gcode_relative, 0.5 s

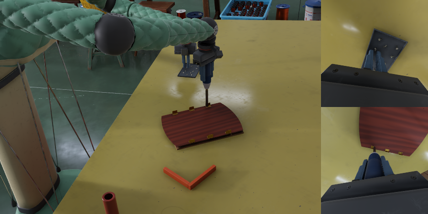R 787 160 930, -2 2 -100, -54 -84 -1, 36. L 608 536 785, -1 -1 -100, 100 6 -1, 9. Camera 1040 -1172 1655, -28 80 -54, 96 28 -9

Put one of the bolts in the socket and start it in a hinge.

T1 G91 G1 X0.7 Y-0.2 Z6.1 A0.0 B0.0 C0.0 S0.0
T2 G91 G1 X0.1 Y0.3 Z-7.8 A0.0 B0.0 C0.0 S9.7
